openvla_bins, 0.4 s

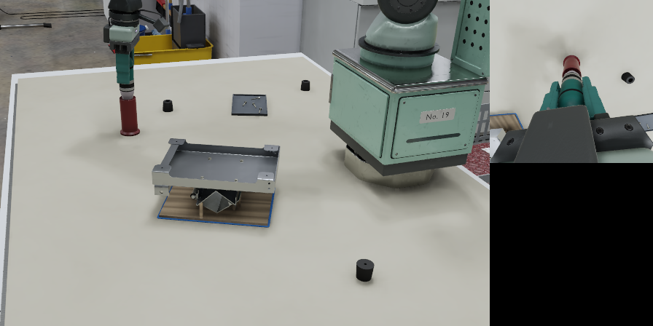R -281 -206 1388, -8 89 45, 4 -45 89, 35. Camera 591, 2 -89 -45

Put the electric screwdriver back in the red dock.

128 129 129 127 128 128 158
